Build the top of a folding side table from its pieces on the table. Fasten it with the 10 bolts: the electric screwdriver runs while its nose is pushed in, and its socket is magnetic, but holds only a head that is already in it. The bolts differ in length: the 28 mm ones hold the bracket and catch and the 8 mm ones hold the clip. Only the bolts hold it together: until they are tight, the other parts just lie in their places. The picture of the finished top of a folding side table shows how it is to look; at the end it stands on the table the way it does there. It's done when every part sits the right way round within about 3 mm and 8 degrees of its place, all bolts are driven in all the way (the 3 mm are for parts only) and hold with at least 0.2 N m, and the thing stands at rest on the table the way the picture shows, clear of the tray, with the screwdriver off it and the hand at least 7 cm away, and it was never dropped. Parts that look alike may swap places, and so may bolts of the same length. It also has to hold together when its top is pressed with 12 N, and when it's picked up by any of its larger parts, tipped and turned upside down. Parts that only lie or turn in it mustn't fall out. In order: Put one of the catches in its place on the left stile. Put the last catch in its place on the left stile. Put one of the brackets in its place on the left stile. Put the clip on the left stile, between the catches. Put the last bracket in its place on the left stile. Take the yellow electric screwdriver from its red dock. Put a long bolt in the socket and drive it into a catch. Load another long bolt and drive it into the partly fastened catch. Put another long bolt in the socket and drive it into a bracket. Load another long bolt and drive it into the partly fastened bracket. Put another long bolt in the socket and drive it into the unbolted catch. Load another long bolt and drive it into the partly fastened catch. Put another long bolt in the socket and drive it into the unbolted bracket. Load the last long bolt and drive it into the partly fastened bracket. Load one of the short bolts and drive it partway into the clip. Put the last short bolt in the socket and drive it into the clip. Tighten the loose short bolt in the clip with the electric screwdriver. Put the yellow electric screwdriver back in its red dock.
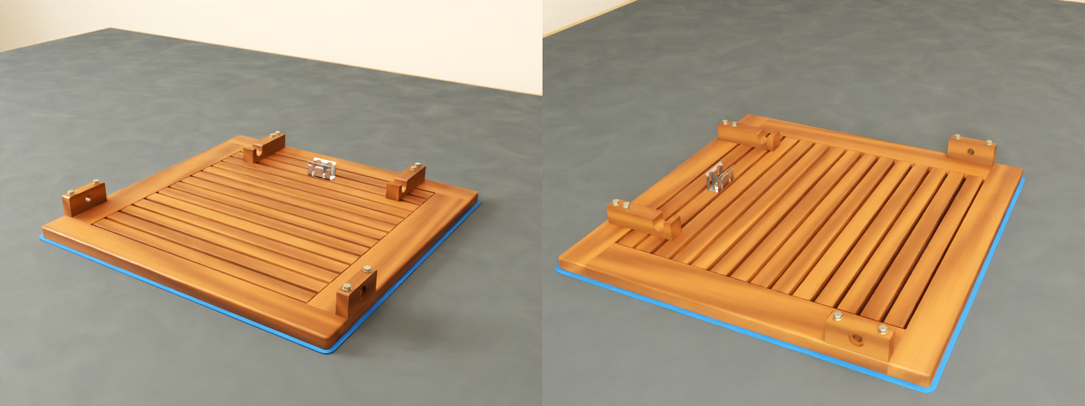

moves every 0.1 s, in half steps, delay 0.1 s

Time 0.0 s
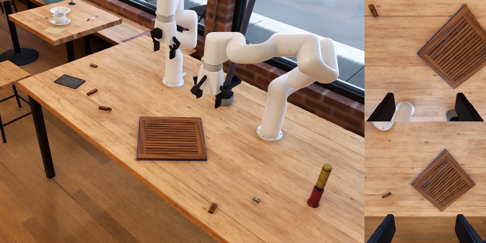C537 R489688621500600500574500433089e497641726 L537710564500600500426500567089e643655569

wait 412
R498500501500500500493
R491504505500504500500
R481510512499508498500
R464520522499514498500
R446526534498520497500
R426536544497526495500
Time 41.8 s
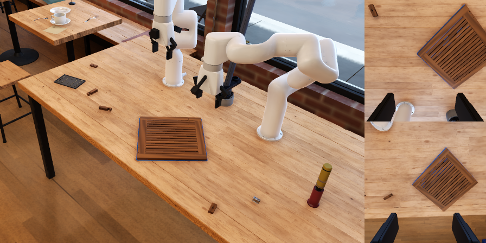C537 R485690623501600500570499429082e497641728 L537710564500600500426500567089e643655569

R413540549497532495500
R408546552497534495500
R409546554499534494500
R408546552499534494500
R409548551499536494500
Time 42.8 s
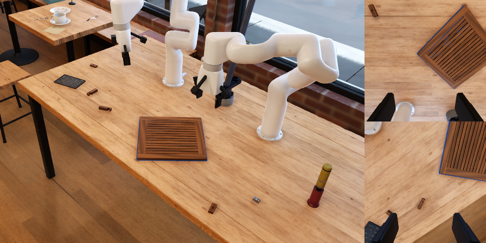C537 R441714649510599494518492402082e498643739 L537710564500600500426500567089e643655569

R419564552499534494500
R420560549500534493500
R420562549503534493500
R418564550501534494500
R422566548500534493500
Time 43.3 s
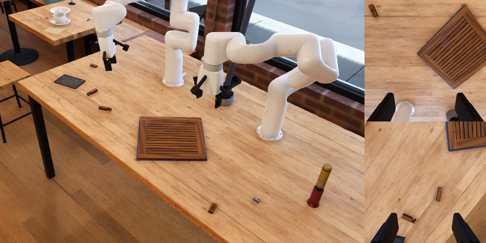C537 R420731662515598491487493401082e494642729 L537710564500600500426500567089e643655569

R422570548500534493500
R425570542502532492500
R421572544502534492500
R420572542502532492500
R432570538501528494500
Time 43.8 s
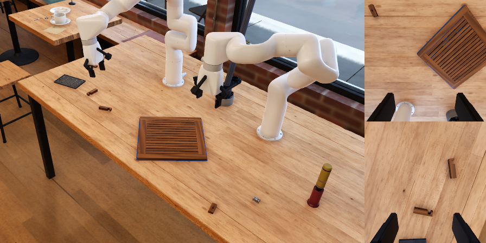C537 R400749674519597487458497409082e483644703 L537710564500600500426500567089e643655569

R448572525501524494500
R472570512501516497500
R488568503501508497500e467532466
R502554496500502500500
R506536494
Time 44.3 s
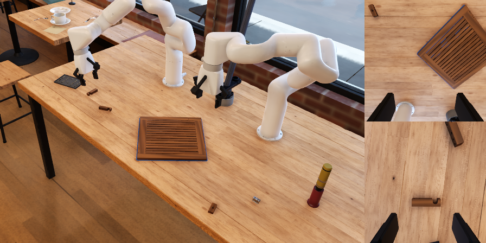C537 R388767680522596485442501419082e468655688 L537710564500600500426500567089e643655569

R505518497
hold
hold
hold
hold
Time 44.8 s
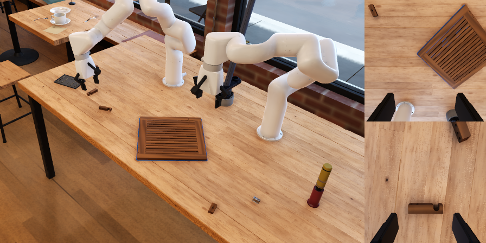C537 R389772679521597485442500419082e467657687 L537710564500600500426500567089e643655569

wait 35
R500502500
R502508499
R503518498
R505526497
R503528498
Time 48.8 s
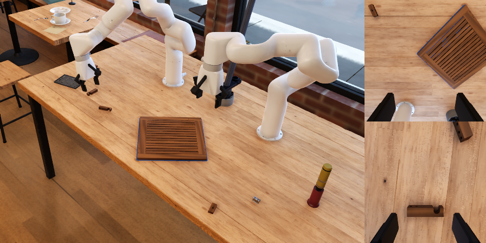C537 R389774679521597485442500419082e466657686 L537710564500600500426500567089e643655569

R503524498
R503516498
R502508499
hold
hold
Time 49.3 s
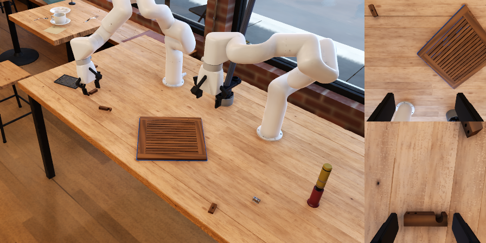C537 R390779679521597485442500419082e465659685 L537710564500600500426500567089e643655569

R502500499500500500475
hold
hold
hold
hold
hold
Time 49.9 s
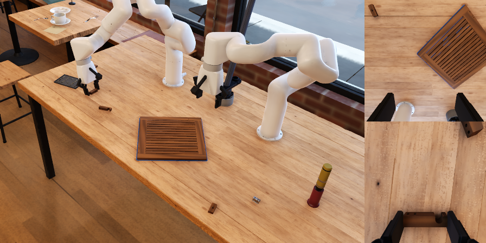C537 R390779679521597485442500419065e465659685 L537710564500600500426500567089e643655569

hold
hold
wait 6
L500500500500500500460
R500492500 L498500501501496502460
R500482500 L497500502501492502460
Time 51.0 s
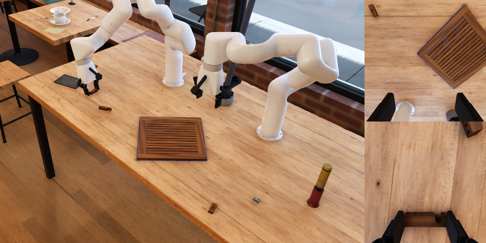C537 R390779679521597485442500419065e465659685 L537710564500600500426500567087e643655569

R501458497 L495502503503482505460
R507436493e532472518 L489504505505470509460
R523424476496500498500 L483506506509456511465
R547428459491500494500 L479508511513444513500
R565438441487500494500 L476508510517436516500
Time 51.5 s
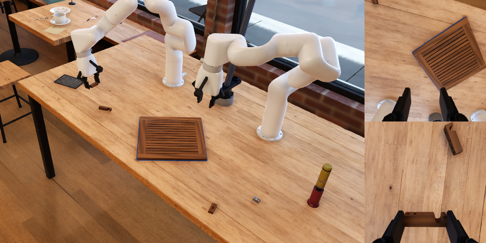C537 R394765676522596483442499419065e471653689 L534711565493600504411492545042e644654571

R571452432486500492500 L475506509519434516500
R576464429485500491500 L474508511521434515500e517502508
R579464423483500492500 L474510511525432513500
R577466427484500493500 L474510511526434512500
R577468427484498493500 L474510511528436511500
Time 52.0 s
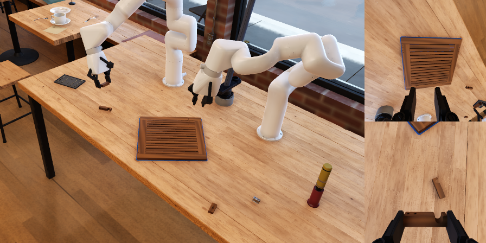C537 R413753657527592470441491420065e483644702 L527713568476596513404478485030e647653575

R579468426484498493500 L474512511532434511500
R577470427484500493500 L476512510534436509500
R578472428483500492500 L477514509536436508500
R579476430483500492500 L479514511537438507500
R581478429484500493500 L479514511541440505500e504502502
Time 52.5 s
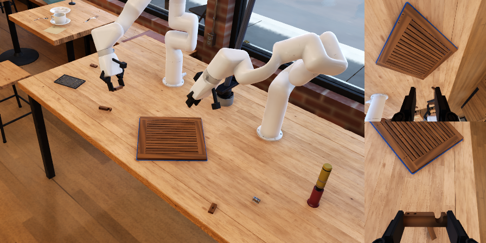C537 R433746639533585458441484421065e490642714 L521716570459589522431486429030e649652579

R583480425484500493500 L479514511543442504500
R581482426484500493500 L480514510544444503500
R582486423483500492500 L480516510546444502500
R585490424484500493500 L479516508549444500500
R579490426484502493500 L479518511549450500500
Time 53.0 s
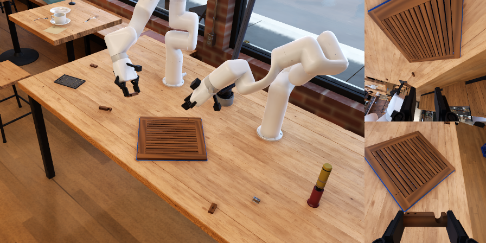C537 R454741619539576448440477423065e493641718 L515720573444577530475519405030e649651580

R584492422482500494500 L479518508553450498500
R582496423482500494500 L479516508553452498500
R584496422484500493500 L479516508554454497500
R579494423484502493500 L480518510552458496500
R575494428484502493500 L471522513543466497500
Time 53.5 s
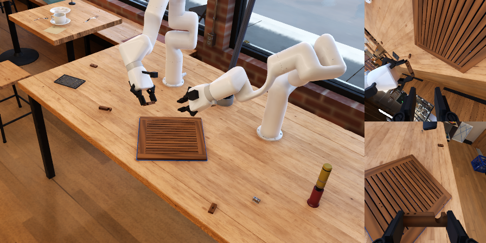C537 R475739599542566438438471427065e495641712 L510724575432563537515562423030e646653575

R570492438485500495500 L462532521529478498500
R550494455489500497500 L462532521516490499500
R532496468492500498500 L468526517
R516500483 L479514511
R505500492
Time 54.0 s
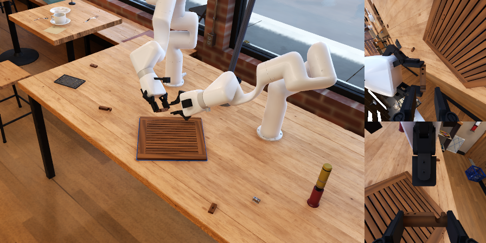C537 R489738587545558431437466430065e497642704 L501732580428557539526575439030e637657564

L499500498498498501500
R500500500
L501500502
L500498500500500500500
hold
hold
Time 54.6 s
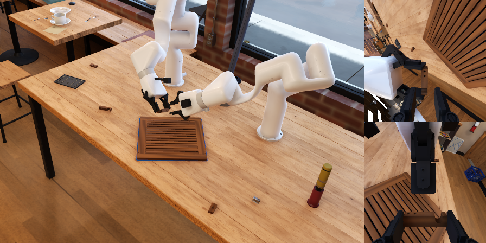C537 R490738586545557431437466430065e497642704 L501732580427557538527575439030e635657563

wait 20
L494502501
L489508505
L480514510
L471520513
L468520517
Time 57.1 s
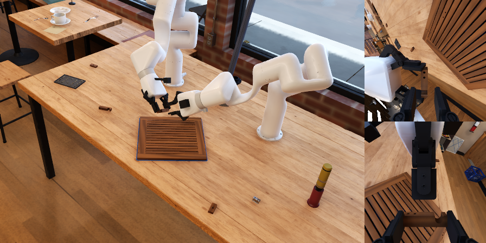C537 R490738586545557431437466430065e497642704 L499733581427557538527575439030e632658561

L472518512
L480514510
L485510507498500501477
L492506503
L497504502500500500500
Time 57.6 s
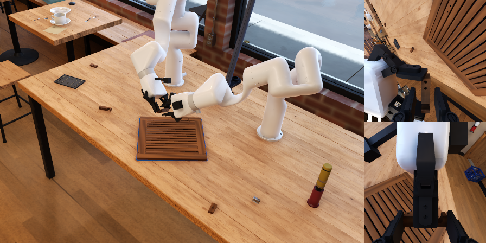C537 R490738586545557431437466430065e497642704 L492737584427557538526575439030e624660557

hold
hold
hold
hold
hold
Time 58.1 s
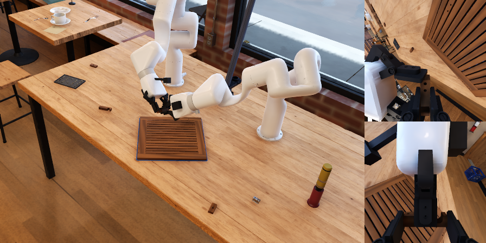C537 R490738586545557431437466430065e497642704 L492738584427557538526575439013e623661557

hold
hold
R500500500500500500516
hold
hold
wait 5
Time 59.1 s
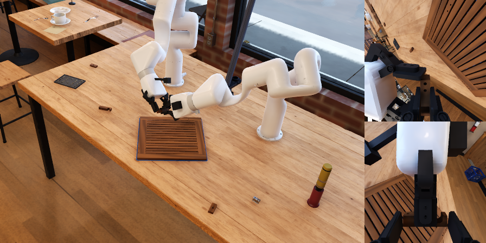C537 R490738586545557431437466430075e497642704 L492738584427557538526575439012e623661557

hold
R495494508 L506494499
R491486515 L516488495
R475476532502502499500 L528490499501496494500
R463470551503504498500 L540496511502492485500
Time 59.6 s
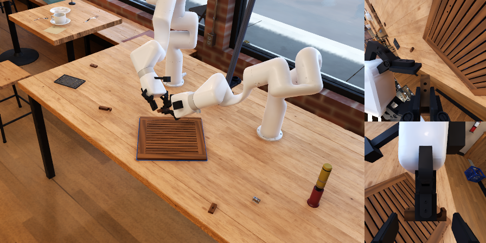C537 R489737588544557431437466431081e497642706 L493737584427557538526575439012e625660558

R441474565510510496500e485496575 L545508531505488474500
R429486572518518496500 L549522545507484465500
R419502574526526493500 L548536559507476458500
R416508573528532492500 L544542567504470450500
R413516573528536492500 L516546568504466446500
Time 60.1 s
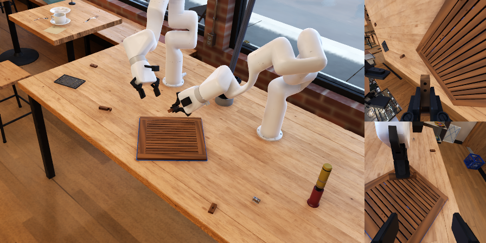C537 R473732604538564433427476436081e494641723 L505740592438572532552568448012e628646579

R412520571528538492500 L485550563501462445500
R412528571526538493500 L450544557499460449500
R414534570525540494500 L430542550497460453500
R417542570523542495500 L417536544493460458500
R417544568521542496500 L413534542491460459500e382552601
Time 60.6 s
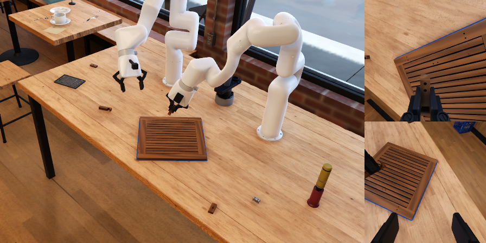C537 R451738623521577439408494461081e496642730 L499752608469594516590535473012e606643609

R419550567518542496500 L416530540490464464500
R421552566517542497500 L427528534488468470500
R419556567515544498500 L443536526490474476500
R421558563512544500500 L463546520493482485500
R428558551510540501500 L482548509496490493500
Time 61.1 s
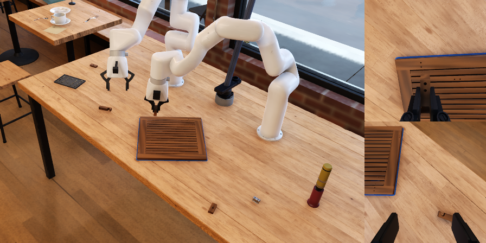C537 R430751640503585448400502498081e495641724 L480760617496600502600504501012e579659630

R439562535508534502500 L490544504
R458562512507522503500 L497536502
R477566493504514502500 L502530499
R487550482 L500516500
R494538483
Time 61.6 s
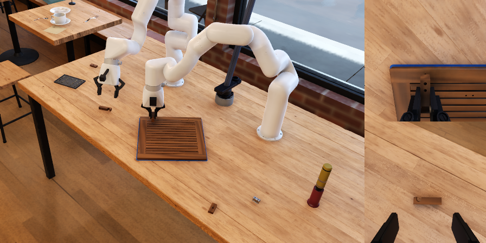C537 R416766647489588454403500524081e488643705 L477771619500600500600500505012e573665632

R494518487
hold
R501502497500500500500
hold
R500500500
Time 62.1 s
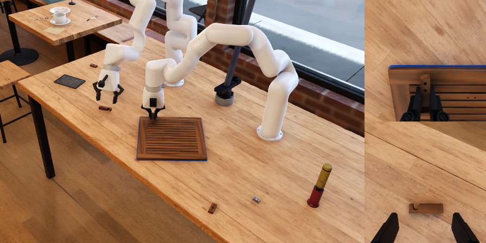C537 R416772645489588454403500524081e486645697 L477772618499600500600501505012e573665632

hold
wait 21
L500504500
L501510497
L501514497
L501512497
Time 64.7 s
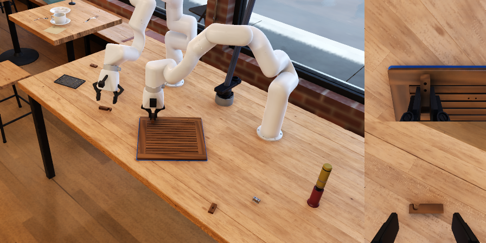C537 R416772645489588454403500524081e486645698 L477773618499600500600501505012e572666632

L500508500
L500506500
hold
hold
hold
hold
hold
hold
hold
hold
hold
hold
hold
hold
hold
hold
hold
L500502500
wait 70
R500502500 L500502500500500500517
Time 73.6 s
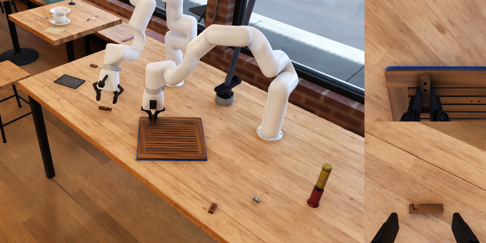C537 R416772645489588454403500524081e486645698 L477775618499600500600501505012e572667632

R498508497
R496516493
R495522489
R495526489
R495520489 L500500500
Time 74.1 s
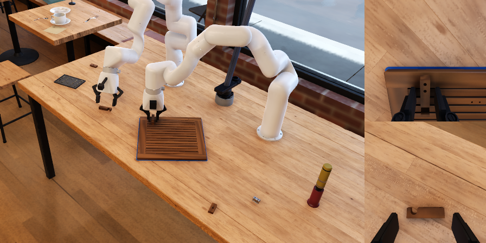C537 R415775643489588454403500524081e484647694 L477775618499600500600501505030e571667632

R499516494
R500508496
hold
hold
R500500500500500500475
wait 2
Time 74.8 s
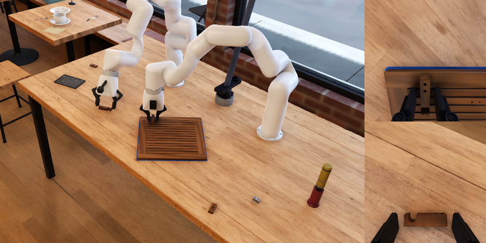C537 R414778642489588454403500524081e483649690 L477775618499600500600501505030e571667632

hold
hold
hold
hold
hold
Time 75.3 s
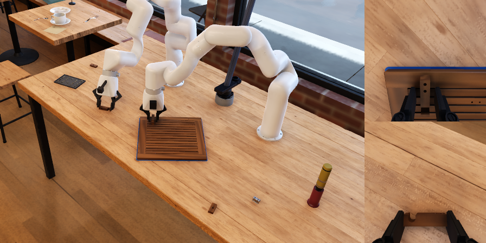C537 R414778642489588454403500524065e483649690 L477775618499600500600501505030e571667632

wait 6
R500498500
R500488500 L500490500
R500476500 L503478501
R502450499 L502454499503502501500
R509428495499496498500 L502438496506506501500
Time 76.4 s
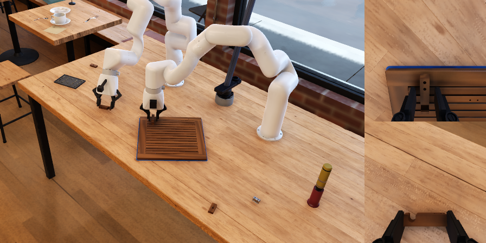C537 R414776642489588454403500524065e484648692 L478773618499600500600501505030e572666632

R528416480494492494500 L502426485515516505500e527464472
R552420470490486487500 L508430471526526508500
R572426458487480482500 L513432457537536510500
R581436457486478481500 L514436454543542516500
R591442453481476481500 L514438454546544521500
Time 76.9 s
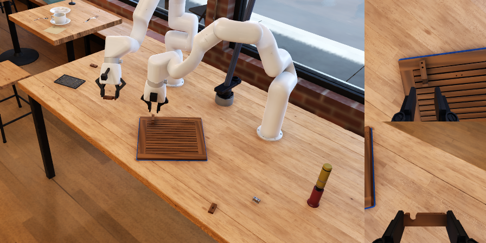C537 R424756636499586449402508515065e491642712 L479756613496598517599507488030e579657622

R598442449480476482500 L516436450547544527500
R595450448480478482500 L515436448547542530500
R597452444480478482500 L517436447546542533500
R600462445478478483500 L517440440544538536500
R601468447476478484500 L516444438544536541500
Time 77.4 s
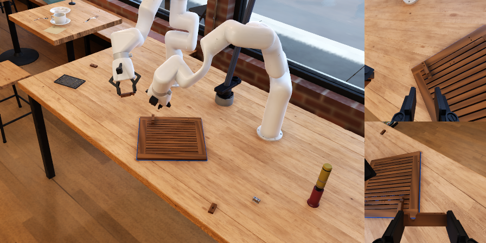C537 R448743623523574437403524493065e495641724 L483740600488582556583539460030e582652606

R602476451476480484500 L516454443541532540500
R603480450475480483500 L516460446538526538500
R593488457477484486500 L510476475531520530500
R576492460481488488500 L505500509524514523500e482518483
R554494469486492492500 L497514533515508512500
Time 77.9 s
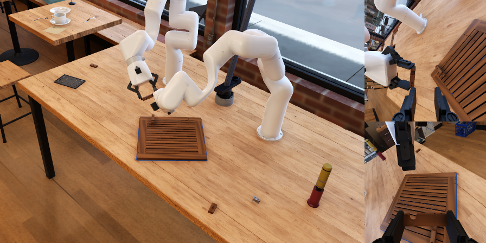C537 R474736610544556430410533470065e495641723 L487728587483555582553575461030e579656593

R538498479490494495500 L496516528
R516498492493498497500 L498508515
hold
R500500500
L501500497501500502500
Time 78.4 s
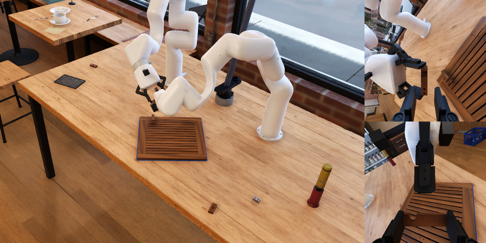C537 R483735606549548428413534464065e495641720 L487731593483549586547580464030e577657594

hold
L500502500500500500500
hold
hold
hold
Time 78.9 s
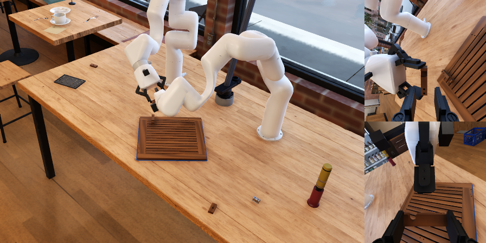C537 R483735606549548428413534464065e495641720 L487731593483548586547581464030e577657594

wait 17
L499502506
L496508517
L493516530
L492520540
L492520540
L494514532
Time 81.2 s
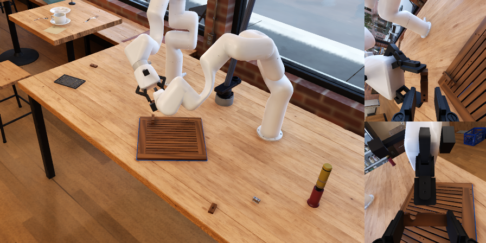C537 R483735606549548428413534464065e495641720 L486734598483548586547581464030e577657595

L496508517500500500478
hold
hold
hold
hold
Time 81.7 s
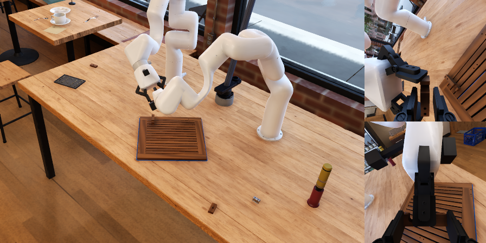C537 R483736606549548428413534464065e495641720 L485736602484548586547581464020e577657596

L500500500
hold
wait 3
R500500500500500500517
hold
hold
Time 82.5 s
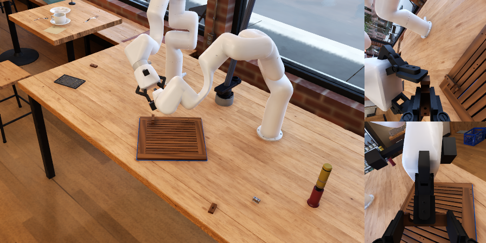C537 R483736606549548428413534464065e495641720 L485736602483548586547581464013e577657596

hold
hold
hold
R496498505 L501498494
R491492512 L503492486
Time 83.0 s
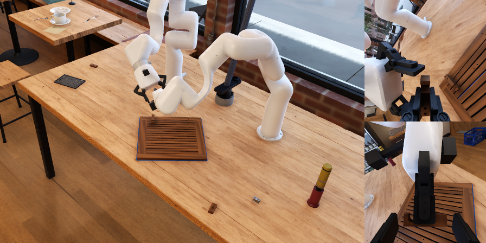C537 R483736606549548428413534464082e495641720 L485736602483548586547581464012e577657596

R480482529502500499500e495502541 L509492480494504506500
R470474547503502498500 L516494483487510513500
R455474563509508492479 L522504498479516523500
R449482574520516483500 L529514513472524531500
R443490582531526474500 L534520521467532537500
